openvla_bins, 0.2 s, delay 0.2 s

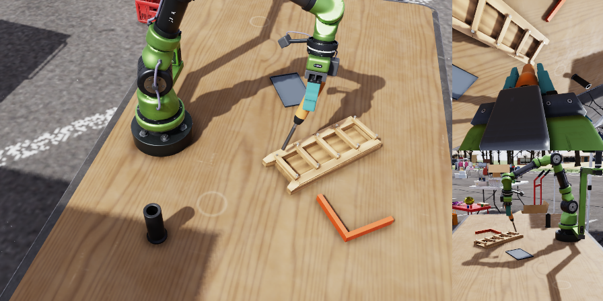R 204 -119 1056, -10 85 52, -24 48 -84, 39. Camera 888, 1 -67 -74

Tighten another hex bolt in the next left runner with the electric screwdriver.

126 128 126 146 142 103 79
